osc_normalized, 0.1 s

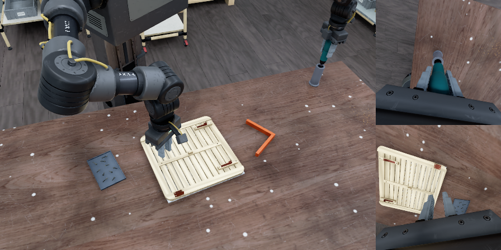R 431 -268 203, 0 -1 -100, 10 -100 1, 22. L 561 602 180, 1 0 -100, 86 -50 1, 34. Base. Camera 893 -687 1007, -44 51 -74, 75 67 1

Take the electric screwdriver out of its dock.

[0.000, 0.000, 0.000, 0.000, 0.000, 0.000, 0.60, -0.001, -0.003, 0.127, 0.000, 0.000, 0.000, 0.99, 0.000, 0.000, 0.000]
